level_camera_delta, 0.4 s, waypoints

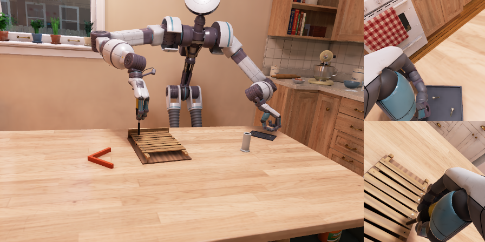R -174 379 1322, -10 99 10, 37 13 -92, 20, tips 22 39 153, 33 78 154, 9 80 154. L 565 508 1609, -1 98 -17, -100 0 5, 0, tips 24 -50 133, 28 -65 135, 9 -55 88. Base. Camera 539, 2 29 96, 100 -8 0

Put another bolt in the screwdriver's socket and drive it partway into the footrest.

R488500512500496500485t500524492i498492498m499487495 L500499500500501500501t500499500i500502499m500500500
